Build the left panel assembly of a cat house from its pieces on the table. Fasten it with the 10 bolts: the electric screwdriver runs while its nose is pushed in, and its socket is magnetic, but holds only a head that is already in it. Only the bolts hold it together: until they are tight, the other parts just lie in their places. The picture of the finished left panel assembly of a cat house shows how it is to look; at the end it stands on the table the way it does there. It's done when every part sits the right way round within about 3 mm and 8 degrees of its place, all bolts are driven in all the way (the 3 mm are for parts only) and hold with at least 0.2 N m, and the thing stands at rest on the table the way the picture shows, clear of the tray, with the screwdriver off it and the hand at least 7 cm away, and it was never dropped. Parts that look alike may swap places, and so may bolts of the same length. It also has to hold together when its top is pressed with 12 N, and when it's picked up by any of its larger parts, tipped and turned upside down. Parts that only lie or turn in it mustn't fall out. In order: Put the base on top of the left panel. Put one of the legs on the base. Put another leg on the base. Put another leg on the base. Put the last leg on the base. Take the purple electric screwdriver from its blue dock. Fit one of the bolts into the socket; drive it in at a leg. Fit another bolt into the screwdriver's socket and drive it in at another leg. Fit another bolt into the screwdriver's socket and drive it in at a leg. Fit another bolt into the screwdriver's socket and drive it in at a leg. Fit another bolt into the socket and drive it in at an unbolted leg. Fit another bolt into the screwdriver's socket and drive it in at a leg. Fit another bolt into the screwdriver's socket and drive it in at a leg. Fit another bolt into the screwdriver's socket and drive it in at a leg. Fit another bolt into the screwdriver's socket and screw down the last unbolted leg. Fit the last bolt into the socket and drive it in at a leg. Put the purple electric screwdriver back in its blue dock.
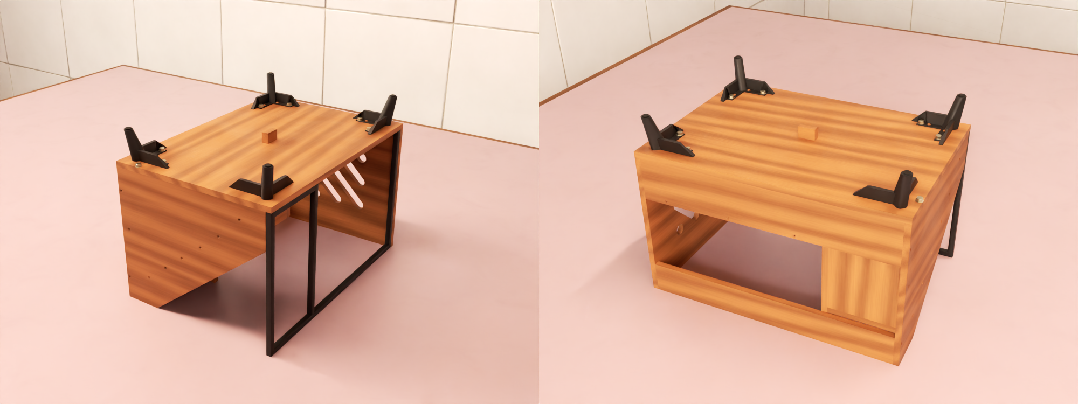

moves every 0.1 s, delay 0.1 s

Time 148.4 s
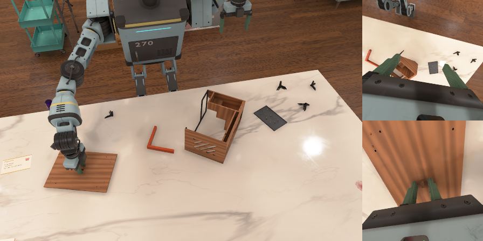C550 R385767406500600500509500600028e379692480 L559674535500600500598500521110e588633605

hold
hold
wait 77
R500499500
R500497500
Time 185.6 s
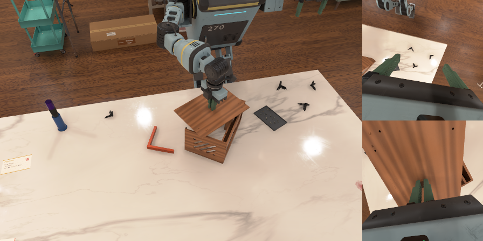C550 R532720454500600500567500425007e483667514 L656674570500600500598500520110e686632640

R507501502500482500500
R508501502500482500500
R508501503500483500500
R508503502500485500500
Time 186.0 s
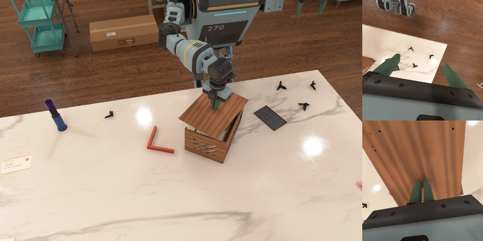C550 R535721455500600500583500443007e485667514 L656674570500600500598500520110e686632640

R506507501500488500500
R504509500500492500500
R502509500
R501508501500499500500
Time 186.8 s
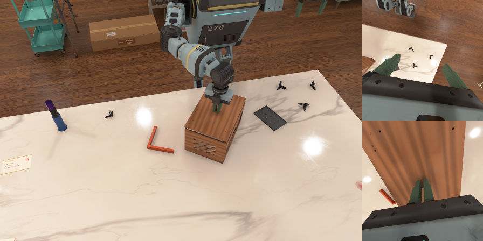C550 R537726456500600500591500458007e486671514 L656674570500600500598500520110e686632640

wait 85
R501499500
R502500499
R503502499499499500500
R502504499
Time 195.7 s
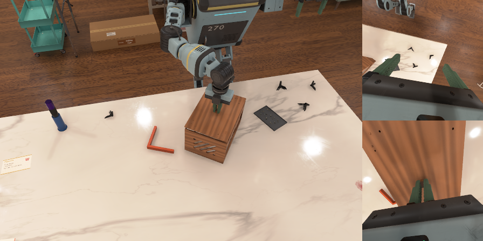C550 R537727455500600500591500458007e487671514 L656674570500600500598500520110e686632640

R501504499
hold
R500501500
R499501501
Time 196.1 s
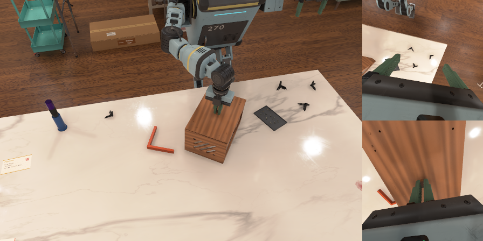C550 R538728455500600499591500458007e487671514 L656674570500600500598500520110e686632640

R498502501
R499501501
R500501501
R500501501
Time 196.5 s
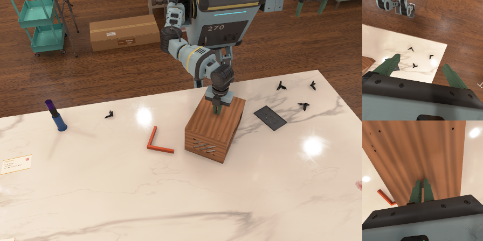C550 R537729455500600499591500458007e486672514 L656674570500600500598500520110e686632640

R500502500
hold
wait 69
R500502501500500500519
hold
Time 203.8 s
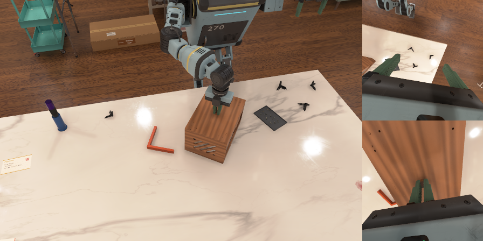C550 R537729455500600499591500458007e486672514 L656674570500600500598500520110e686632640

hold
hold
hold
R499498500
R499494500
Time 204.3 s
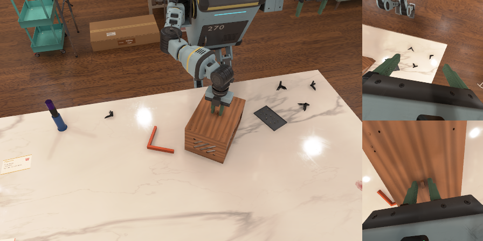C550 R537730456500600499591500458026e486672514 L656674570500600500598500520110e686632640

R500487499
R500481499
R500478499
R501478500
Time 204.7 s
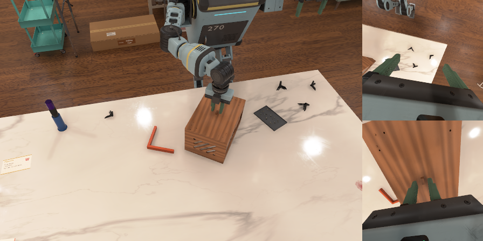C550 R537724455500600499591500458026e486670514 L656674570500600500598500520110e686632640

R501480500
R500486501
R500492501
hold
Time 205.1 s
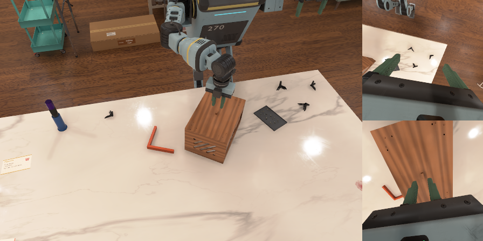C550 R537716455500600499591500458026e487666514 L656674570500600500598500520110e686632640

hold
hold
hold
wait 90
R497501501500503500500
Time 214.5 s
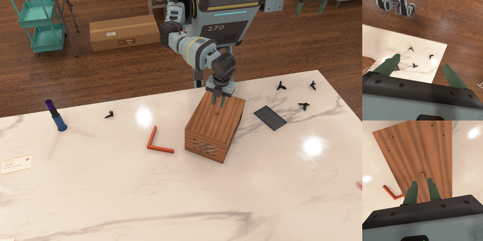C550 R537716456500600499591500458026e487666514 L656674570500600500598500520110e686632640

R494502502500506499497
R487503503500512499507e484498502
R481505504500519498500 Le500500500
R474507507500525498500
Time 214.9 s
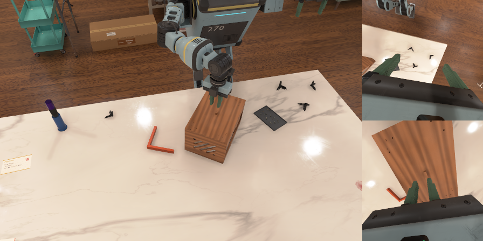C550 R532718457501600499582499443023e480665515 L656674570500600500598500520110e686633639

R470506508499530497500
R466514509501532498500
R467508506501532497500
R468508506501532497500
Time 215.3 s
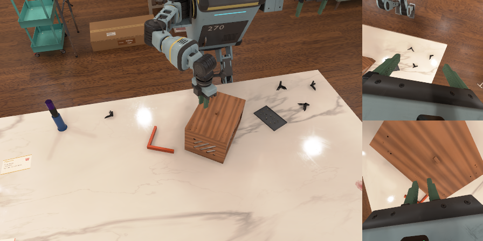C550 R519721460504600498548496412023e465666519 L656674570500600500598500520110e686633640

R468509507501532497500
R468509509501532497500
R468508510502532497500
R468508510502532496500
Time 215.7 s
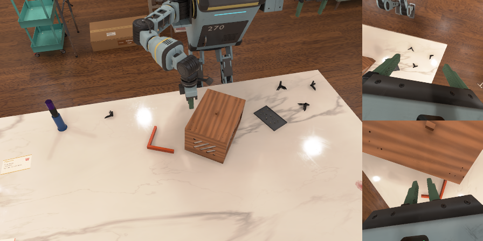C550 R506724463507600496507496400023e455668524 L656674570500600500598500520110e686633640

R468508510502532496500
R466508509503532496500
R466508509503532497500
R467509510503531497500
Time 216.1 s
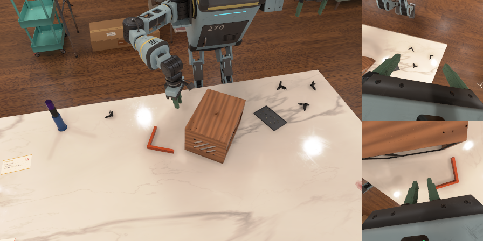C550 R492728467511599496460501408023e443670531 L656674570500600500598500520110e686633640

R468509511503531496500
R468509510504532496500
R468508509504532496500
R468509509504531496500e483501520
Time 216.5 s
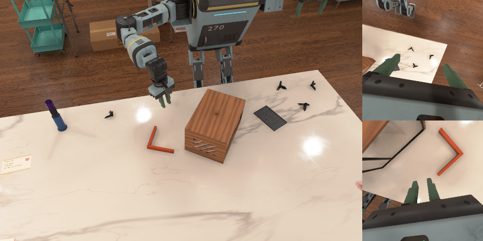C550 R478731471514599495423508437023e433673540 L656674570500600500598500520110e686633640

R467509509504531496500
R467509509505532496500
R466509510505532496500
R466509510505531496500
